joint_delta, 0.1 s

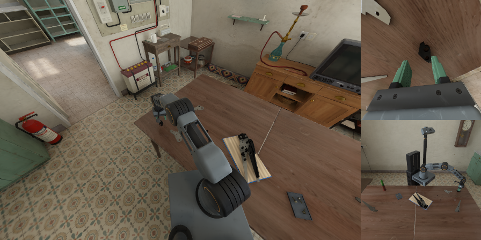R joints -22 66 59 0 56 18, 613 223 65, -1 -2 -100, -9 100 -2, 47. Torso joints 518. Base. Camera 15 157 779, 61 -8 -78, -13 -99 0

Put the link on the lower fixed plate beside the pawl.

R499518487501493500500 B500500500
